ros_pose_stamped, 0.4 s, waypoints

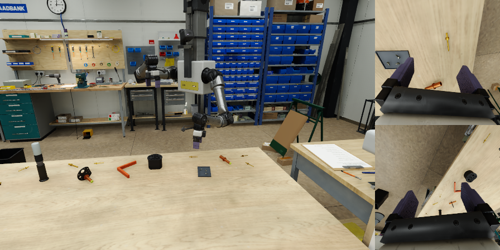R 516 40 470, 0 0 -100, 0 100 0, 94. L 484 436 118, 4 -6 -100, -86 -50 0, 94. Base. Camera 1495 1293 689, -69 -65 -32, -68 73 -1
right_pose: {position: {x: 0.5159, y: 0.0399, z: 0.4695}, orientation: {x: 0.000, y: 1.000, z: 0.000, w: 0.000}}
right_gripper: {position: 0.0940}
left_pose: {position: {x: 0.4845, y: 0.4360, z: 0.1182}, orientation: {x: 0.867, y: -0.498, z: 0.030, w: 0.016}}
left_gripper: {position: 0.0940}
base: {forward: 0.0000, left: 0.0000, turn_left: 0.000}

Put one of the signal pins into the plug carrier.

right_pose: {position: {x: 0.5160, y: 0.0402, z: 0.4698}, orientation: {x: 0.000, y: 1.000, z: 0.000, w: 0.001}}
left_pose: {position: {x: 0.5075, y: 0.3679, z: 0.0668}, orientation: {x: 0.948, y: -0.317, z: 0.000, w: -0.002}}
base: {forward: 0.0001, left: 0.0001, turn_left: 0.000}
